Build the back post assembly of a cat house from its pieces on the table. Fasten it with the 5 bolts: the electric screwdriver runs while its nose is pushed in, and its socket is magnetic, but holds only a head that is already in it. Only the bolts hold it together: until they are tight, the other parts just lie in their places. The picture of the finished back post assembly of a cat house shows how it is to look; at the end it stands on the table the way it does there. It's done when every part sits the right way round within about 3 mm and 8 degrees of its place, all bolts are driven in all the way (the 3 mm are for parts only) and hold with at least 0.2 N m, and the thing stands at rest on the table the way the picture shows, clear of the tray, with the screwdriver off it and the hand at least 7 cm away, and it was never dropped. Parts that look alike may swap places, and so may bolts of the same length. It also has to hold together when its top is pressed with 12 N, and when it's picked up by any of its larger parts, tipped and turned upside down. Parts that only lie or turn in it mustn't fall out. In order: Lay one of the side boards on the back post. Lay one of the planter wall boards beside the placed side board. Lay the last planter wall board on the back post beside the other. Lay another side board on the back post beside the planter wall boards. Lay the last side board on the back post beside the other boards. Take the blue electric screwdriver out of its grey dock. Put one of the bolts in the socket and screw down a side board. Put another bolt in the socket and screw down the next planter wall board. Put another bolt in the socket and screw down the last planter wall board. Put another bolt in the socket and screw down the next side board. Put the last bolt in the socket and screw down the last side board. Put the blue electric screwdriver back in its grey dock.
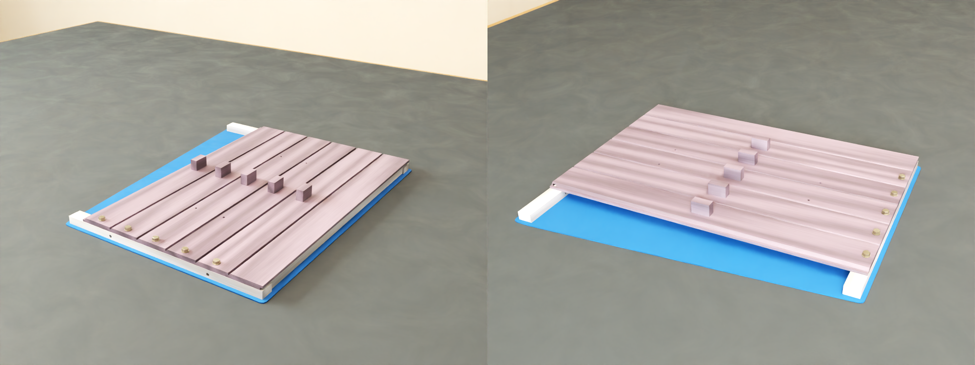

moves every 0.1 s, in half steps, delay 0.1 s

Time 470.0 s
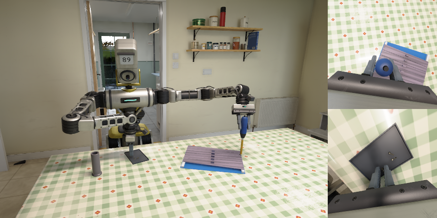C515 R453637509500600500510500400011e390579476 L606594495495586449401500511033e573563584

hold
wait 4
L500504500
L501508499
L501508499
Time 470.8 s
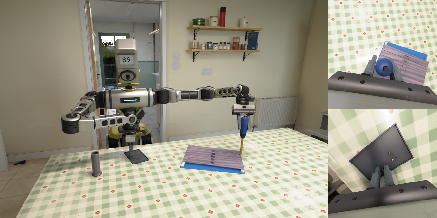C515 R453637509500600500510500400011e390579476 L606595495495586449401500511033e573563584

L500506500
L500506500
L499506501
L497502503
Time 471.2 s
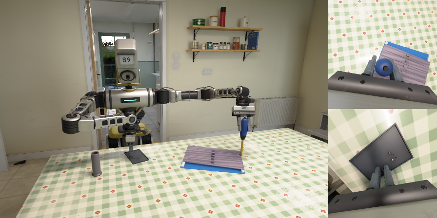C515 R453637509500600500510500400011e390579476 L606597495495586449401500511033e573564584

L496502504
L497502506
L499504504
L500506500
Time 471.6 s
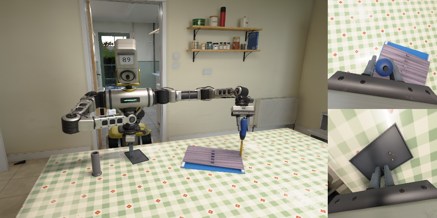C515 R453637509500600500510500400011e390579476 L605597496495586449401501511033e573564585

L503508497
hold
L501506499
hold
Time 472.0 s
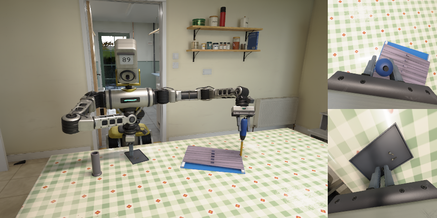C515 R453637510500600500510500400011e390579476 L606597496495586449401500511033e573564585

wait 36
L500504500
L500502500
L500500500
L499502501
L497502503
L497502503
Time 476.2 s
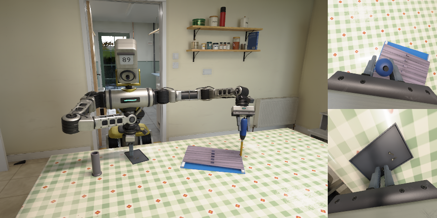C515 R453637509500600500510500400011e390579476 L605597496495586449401501511033e573564585

L499504501
L503502497
L503500497
L503498497
